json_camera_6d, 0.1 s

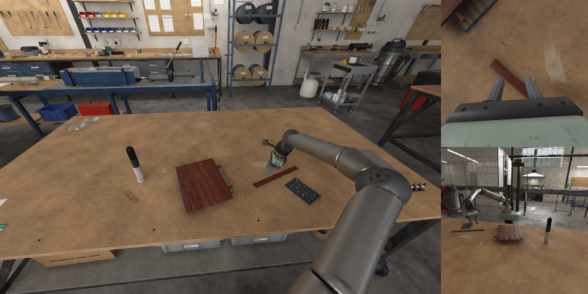R 249 119 876, -29 71 64, 29 -57 77, 45. Base. Camera 1456, 0 -80 -60
{"arm": {"position": [0.249, 0.119, 0.876], "rotation": [-0.913, -0.406, 0.036, 0.286, -0.575, 0.767], "gripper": 0.045}, "base": [0.000, 0.000, 0.000]}

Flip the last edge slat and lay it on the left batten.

{"arm": {"position": [0.224, 0.131, 0.861], "rotation": [-0.983, -0.138, -0.124, -0.016, -0.599, 0.800], "gripper": 0.045}, "base": [0.000, 0.000, 0.000]}
